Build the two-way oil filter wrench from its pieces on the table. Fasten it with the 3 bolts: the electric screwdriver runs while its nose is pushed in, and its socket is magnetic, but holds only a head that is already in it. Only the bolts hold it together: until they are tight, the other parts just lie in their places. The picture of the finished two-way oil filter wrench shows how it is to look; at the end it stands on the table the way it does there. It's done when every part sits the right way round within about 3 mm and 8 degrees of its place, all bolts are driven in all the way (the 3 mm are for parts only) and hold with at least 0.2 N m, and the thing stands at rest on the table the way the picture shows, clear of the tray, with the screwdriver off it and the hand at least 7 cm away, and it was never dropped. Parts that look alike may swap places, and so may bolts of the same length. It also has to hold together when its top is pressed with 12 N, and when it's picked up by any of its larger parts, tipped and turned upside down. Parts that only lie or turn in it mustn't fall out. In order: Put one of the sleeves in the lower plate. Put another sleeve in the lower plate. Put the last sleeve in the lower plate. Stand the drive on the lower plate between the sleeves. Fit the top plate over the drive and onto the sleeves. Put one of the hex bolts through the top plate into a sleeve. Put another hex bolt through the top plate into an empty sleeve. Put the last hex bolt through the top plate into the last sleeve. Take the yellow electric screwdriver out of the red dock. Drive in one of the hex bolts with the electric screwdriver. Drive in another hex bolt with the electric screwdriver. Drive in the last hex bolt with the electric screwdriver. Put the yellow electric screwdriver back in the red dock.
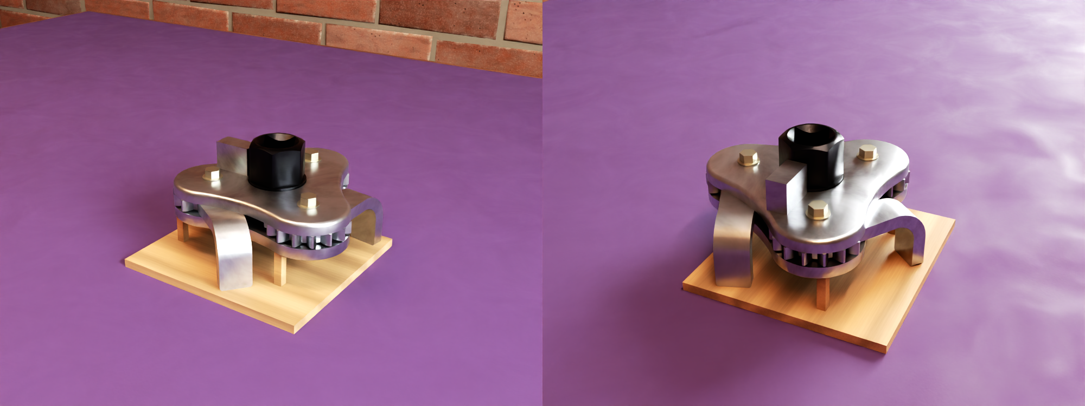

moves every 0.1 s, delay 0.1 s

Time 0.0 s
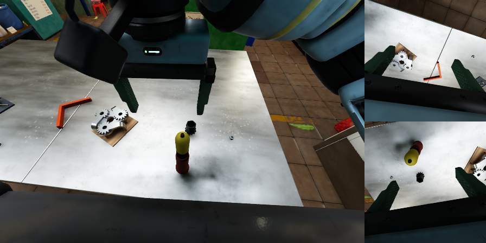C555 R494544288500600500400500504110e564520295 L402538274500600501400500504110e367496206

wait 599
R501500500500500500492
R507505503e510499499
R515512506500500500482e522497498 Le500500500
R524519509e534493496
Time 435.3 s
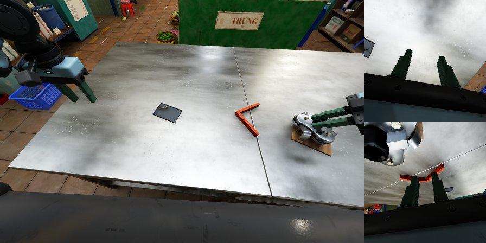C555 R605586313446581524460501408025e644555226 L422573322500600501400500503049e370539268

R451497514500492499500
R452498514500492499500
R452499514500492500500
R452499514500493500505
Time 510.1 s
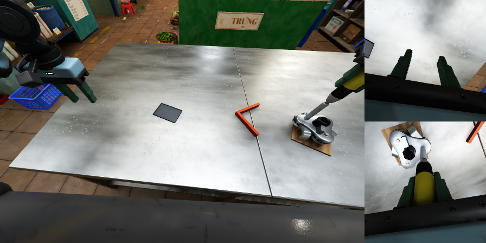C555 R621561325510598515416500554033e629494241 L422573322500600501400500503049e370538268

hold
R500505500
hold
R500505500
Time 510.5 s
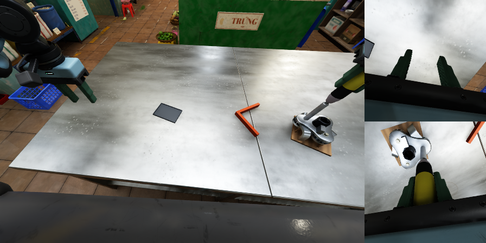C555 R621561325510598515416500554033e629494242 L422573322500600501400500503049e370538268

R500506499
hold
hold
hold
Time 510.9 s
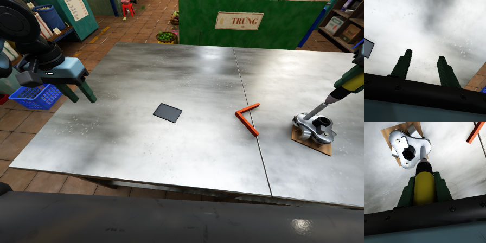C555 R621562325510598515416500554033e629494242 L422573322500600501400500503049e370538268

R500506500
hold
hold
R501506499
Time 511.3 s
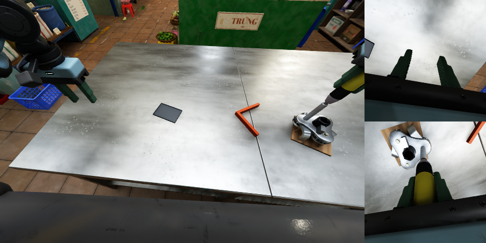C555 R621562325510598515416500554033e629494242 L422573322500600501400500503049e370538268

hold
hold
hold
R500506500
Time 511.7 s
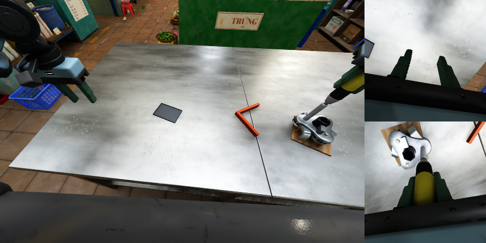C555 R622562325510598515416500554033e629495242 L422573322500600501400500503049e370538268

hold
hold
R500506499
hold
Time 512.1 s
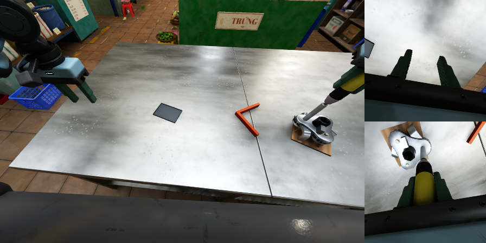C555 R621563325510598515416500554033e629495242 L422573322500600501400500503049e370538268

hold
hold
R500506499
hold
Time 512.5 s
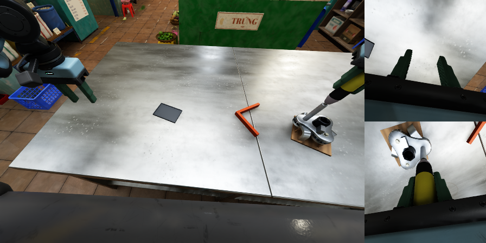C555 R621563325510598515416500554033e629495242 L422573322500600501400500503049e370538268

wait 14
R500502499
R500495499
R501488499
R501483500
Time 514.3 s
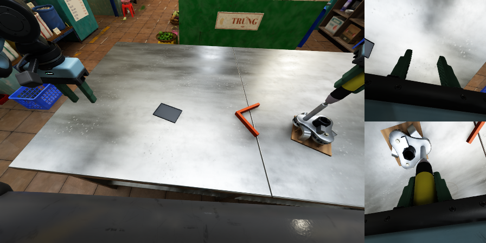C555 R621561325510598515416500554033e629494241 L422573322500600501400500503049e370538268

R508478499
R519479499
R531484499499500500500
R538490499
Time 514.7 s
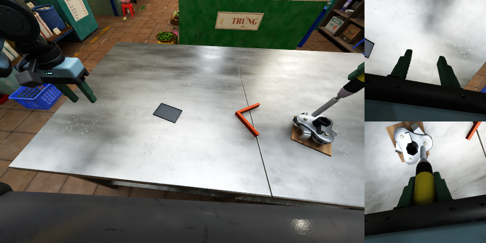C555 R627553324509599514416500554033e629494240 L422573322500600501400500503049e370538268

R535498498
R525504498500500500500
R514505499
R505503500
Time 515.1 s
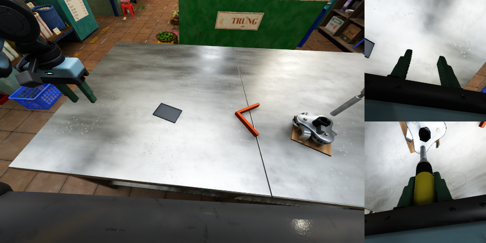C555 R640553324508599514416500554033e631497239 L422573322500600501400500503049e370538268

R501500500
hold
hold
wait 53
R500502500
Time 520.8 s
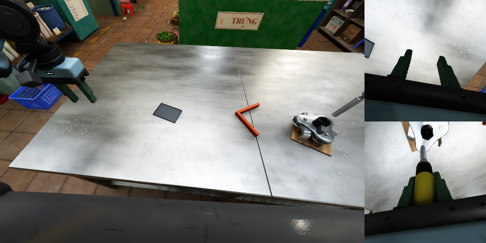C555 R641553324509599514416500554033e632497239 L422573322500600501400500503049e370538268

R499505500
R499508500
R500508501501500500500
R500506500
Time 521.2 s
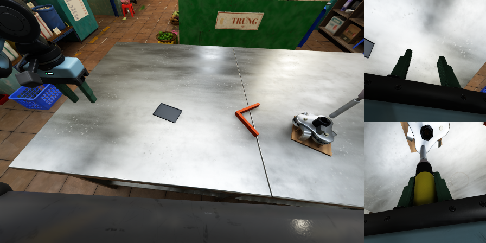C555 R641557324509599514416500554033e632498239 L422573322500600501400500503049e370538268

R499503500
R499501500
R500501500
R500501500
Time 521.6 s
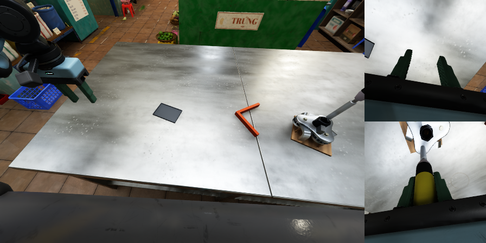C555 R641558324509599514416499554033e633499239 L422573322500600501400500503049e370538268

R500501500
R500501500
R500502499
hold
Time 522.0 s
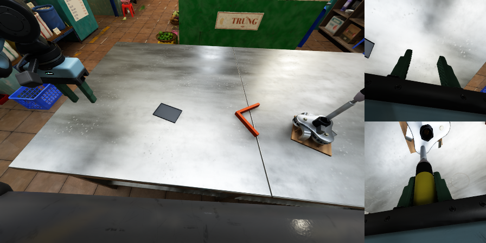C555 R641559324509599515416499554033e633499239 L422573322500600501400500503049e370538268

hold
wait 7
R500503500
R500504501
R499505501
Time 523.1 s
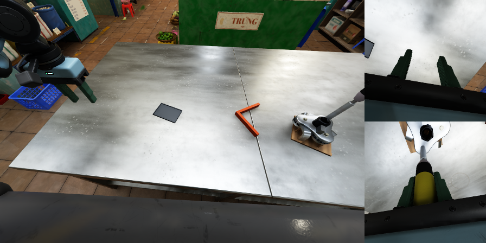C555 R641559324509598515416499554033e633499239 L422573322500600501400500503049e370538268

hold
R499505499
hold
R501506497
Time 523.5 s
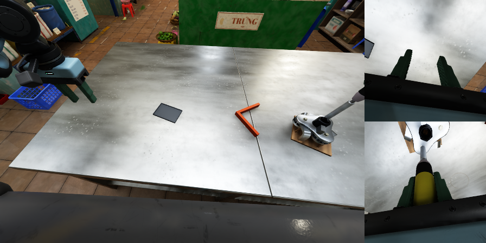C555 R641559325509598516416499554033e633499239 L422574322500600501400500503049e370538268

hold
R502506497
R502506498
R502507499
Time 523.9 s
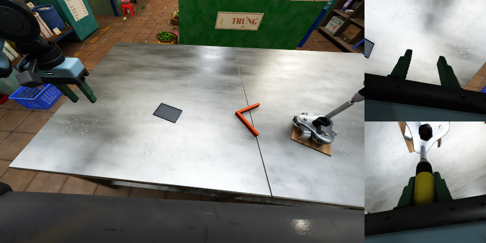C555 R641560324509598517416499554033e633500239 L422574322500600501400500503049e370538268

hold
hold
R498507499
R499505500
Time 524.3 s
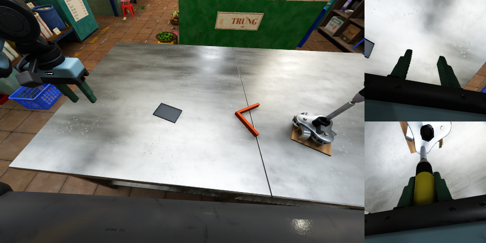C555 R641561324509598515416500554033e633500239 L422574322500600501400500503049e370538268

hold
hold
hold
hold
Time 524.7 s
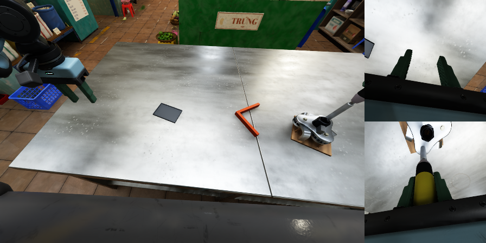C555 R641561324510598515416500554033e633499239 L422573322500600501400500503049e370538268

hold
R499505500
hold
R500505500
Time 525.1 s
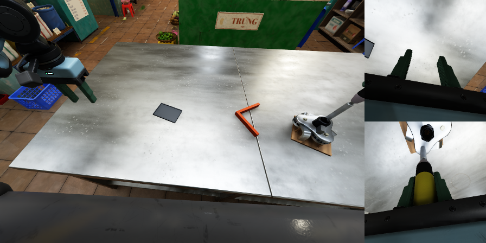C555 R641561324510598515416500554033e633500240 L422573322500600501400500503049e370538268

R500505500
R500506500
hold
hold
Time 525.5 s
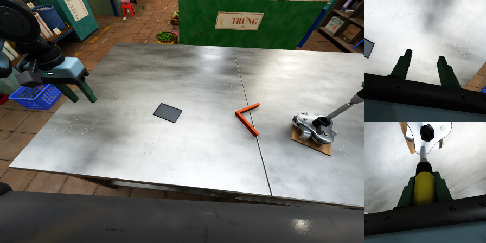C555 R641561324510598515416500554033e633500240 L422573322500600501400500503049e370538268

R499506499
hold
R500506500
hold
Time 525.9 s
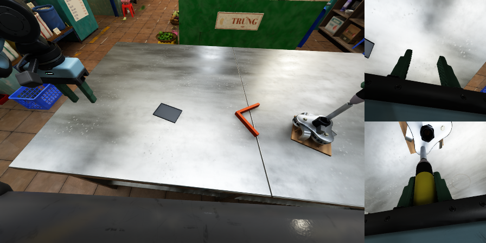C555 R641562324510598515416500554033e633500240 L422573322500600501400500503049e370538268

hold
R500506500
hold
hold
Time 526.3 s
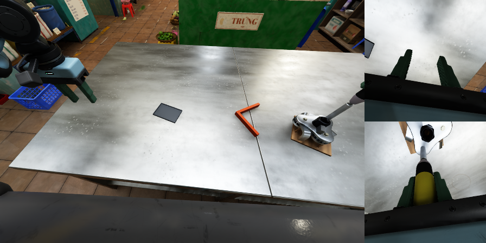C555 R641562324510598515416500554033e633500240 L422573322500600501400500503049e370538268

R499506499
hold
R500506500
R500506500
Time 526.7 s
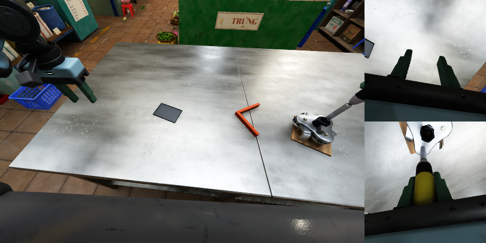C555 R641562324510598515416500554033e633500240 L422573322500600501400500503049e370538268

hold
hold
hold
hold
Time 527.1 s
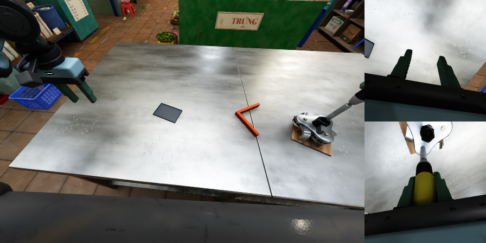C555 R641562324510598515416500554033e633500240 L422573322500600501400500503049e370538268

hold
R500506500e499499501
hold
hold
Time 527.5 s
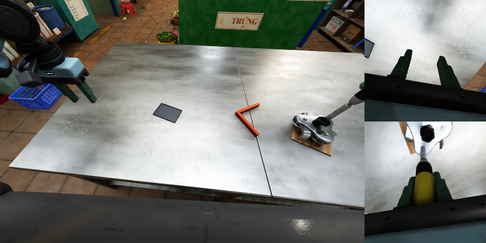C555 R641563324510598515415500553033e633499240 L422573322500600501400500503049e370538268

R499506499
hold
hold
R500506500
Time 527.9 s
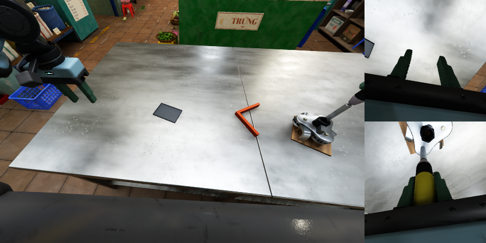C555 R641563324510598515416500554033e633499240 L422573322500600501400500503049e370538268

hold
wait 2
R499507500
hold
hold
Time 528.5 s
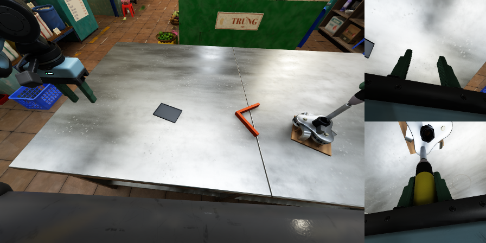C555 R641563324510598515416501554033e633499240 L422573322500600501400500503049e370538268

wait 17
R500501500
R500494500
R500487499
R500481499500501501500
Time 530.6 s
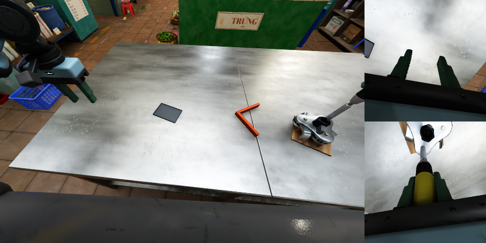C555 R641561324510598515416500554033e632499240 L422573322500600501400500503049e370538268

R506478493500504500500
R518481485500509500500
R529483478499513501500
R534483474499516501500
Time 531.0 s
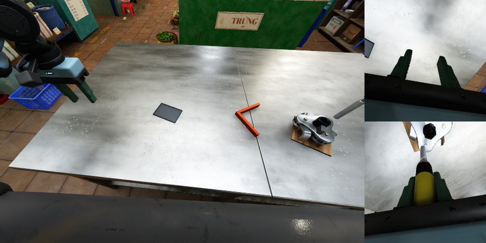C555 R646553320510599514421499562033e633497235 L422573322500600501400500503049e370538268

R536483472499518500500
R537483470499518500500
R537485470499518500500
R538487470500519500500
